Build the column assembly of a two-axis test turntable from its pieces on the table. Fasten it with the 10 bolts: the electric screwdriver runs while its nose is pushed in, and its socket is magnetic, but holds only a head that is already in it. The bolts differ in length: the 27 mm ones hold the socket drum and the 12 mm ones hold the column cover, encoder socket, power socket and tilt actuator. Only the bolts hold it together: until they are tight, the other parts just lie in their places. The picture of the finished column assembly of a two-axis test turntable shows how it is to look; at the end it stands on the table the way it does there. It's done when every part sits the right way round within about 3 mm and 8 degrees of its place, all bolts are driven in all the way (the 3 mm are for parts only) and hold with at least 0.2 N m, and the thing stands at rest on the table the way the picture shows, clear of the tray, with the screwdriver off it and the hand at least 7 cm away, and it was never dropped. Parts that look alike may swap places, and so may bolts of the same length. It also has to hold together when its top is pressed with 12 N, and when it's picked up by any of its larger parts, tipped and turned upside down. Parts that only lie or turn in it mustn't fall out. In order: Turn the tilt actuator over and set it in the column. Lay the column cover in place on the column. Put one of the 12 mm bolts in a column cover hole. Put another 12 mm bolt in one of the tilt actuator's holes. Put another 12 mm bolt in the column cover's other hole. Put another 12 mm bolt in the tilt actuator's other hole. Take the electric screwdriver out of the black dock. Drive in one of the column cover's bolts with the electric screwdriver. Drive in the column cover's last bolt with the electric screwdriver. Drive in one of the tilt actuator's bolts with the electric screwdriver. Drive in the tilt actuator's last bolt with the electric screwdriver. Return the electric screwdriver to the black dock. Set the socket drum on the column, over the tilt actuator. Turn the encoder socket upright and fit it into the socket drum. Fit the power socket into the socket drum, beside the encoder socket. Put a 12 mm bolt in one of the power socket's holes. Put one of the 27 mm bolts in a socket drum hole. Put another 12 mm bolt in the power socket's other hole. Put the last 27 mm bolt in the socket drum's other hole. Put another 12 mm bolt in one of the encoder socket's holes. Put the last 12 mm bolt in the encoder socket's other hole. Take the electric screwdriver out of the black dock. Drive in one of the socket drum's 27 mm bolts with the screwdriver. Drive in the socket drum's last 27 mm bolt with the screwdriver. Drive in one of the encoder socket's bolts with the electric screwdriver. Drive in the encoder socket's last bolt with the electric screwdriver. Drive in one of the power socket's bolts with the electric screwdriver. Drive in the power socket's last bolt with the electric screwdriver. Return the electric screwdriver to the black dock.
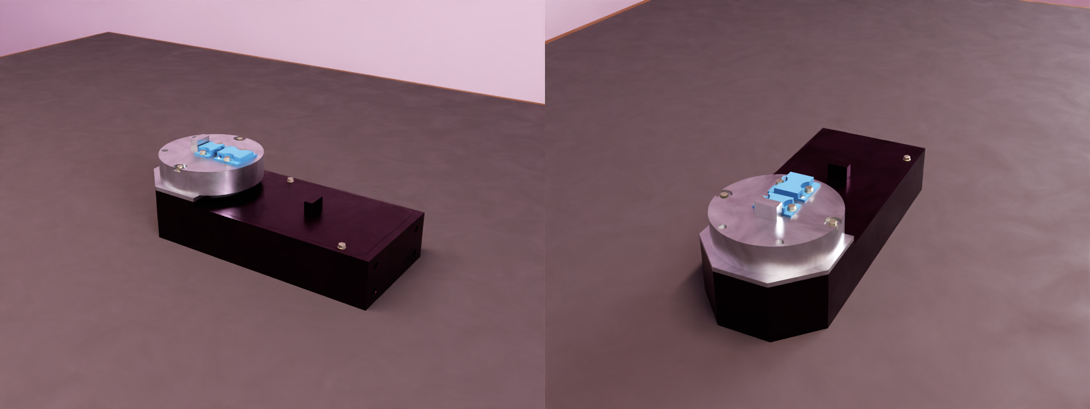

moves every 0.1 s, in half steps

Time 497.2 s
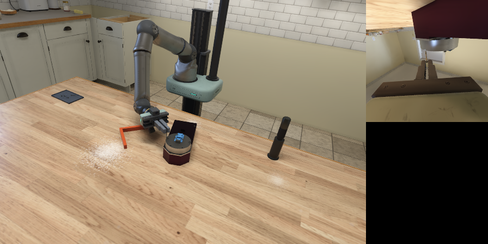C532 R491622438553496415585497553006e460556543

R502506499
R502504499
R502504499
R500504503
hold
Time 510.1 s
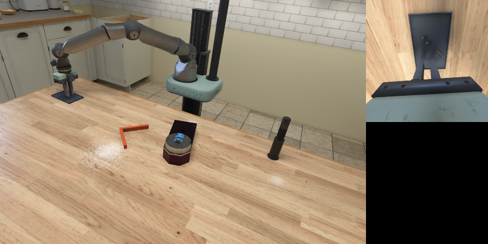C532 R357644538501600499549500587015e438561564

R490518507
R497510502
hold
hold
hold
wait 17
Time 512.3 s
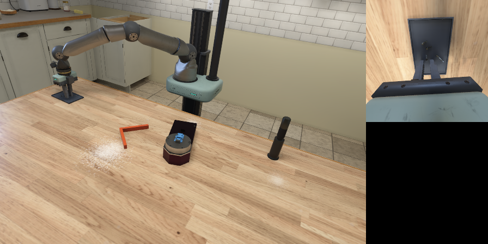C532 R356647539499600500549501587015e437562564

R500500500500500500496
R502502499
R502504499
R502506499
R502508499
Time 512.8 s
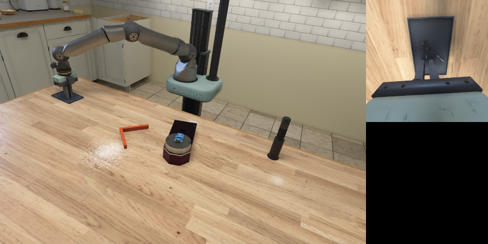C532 R356648538499600500549501587011e437562564

R502510499
R500510500
R499508498
R497506500501502502500
hold
